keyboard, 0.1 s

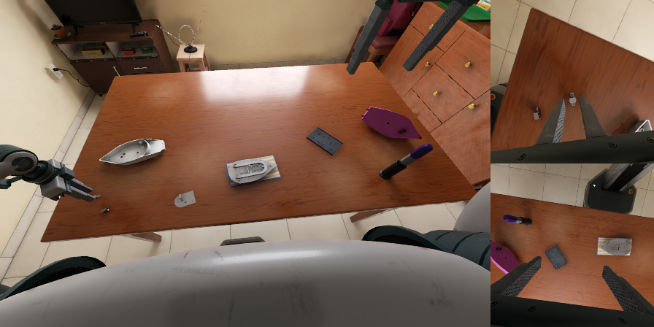R 313 233 397, 0 100 0, -100 0 -10, 128. L -609 651 239, 0 100 0, -59 0 81, 30. Base. Camera 689, 0 86 50, 100 0 0

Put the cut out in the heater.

-
